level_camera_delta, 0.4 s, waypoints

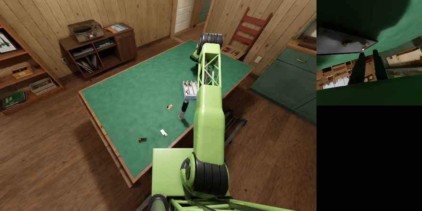R 565 759 1028, 78 61 -14, 28 -14 95, 21. Base. Head 0 54. Camera 799, 0 81 59, 100 0 0

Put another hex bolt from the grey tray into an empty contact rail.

R507503499491491496500 B500500500
